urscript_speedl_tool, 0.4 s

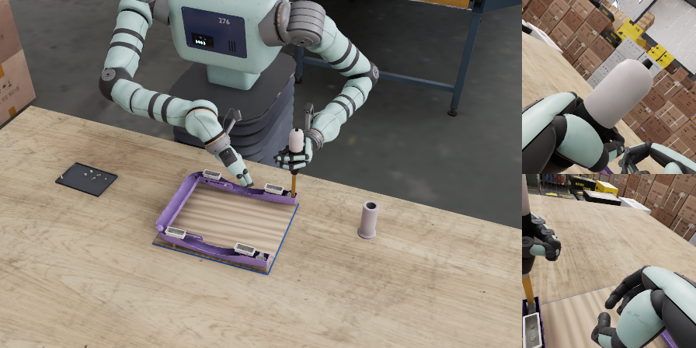R -25 1003 1167, 40 89 23, 36 8 -93, 1, tips 15 29 90, 15 50 92, 5 36 62. L 50 949 1186, -92 -2 -39, -39 -4 92, 0, tips 13 -31 102, 17 -37 103, 4 -36 101. Base. Camera 1132, 0 64 77, 100 -1 0

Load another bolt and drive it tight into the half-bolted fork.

speedl(in_tool([0.000, 0.000, 0.000, 0.00, 0.00, 0.00]), a=5) # right
rq_move(251) # right
set_thumb([0.000, 0.000, 0.000]) # right
set_index([0.000, 0.000, 0.000]) # right
set_middle([0.000, 0.000, 0.000]) # right
speedl(in_tool([0.000, 0.000, 0.000, 0.00, 0.00, 0.00]), a=5) # left
rq_move(255) # left
set_thumb([0.000, 0.000, 0.000]) # left
set_index([0.000, 0.000, 0.000]) # left
set_middle([0.000, 0.000, 0.000]) # left
set_base([0.000, 0.000, 0.000])
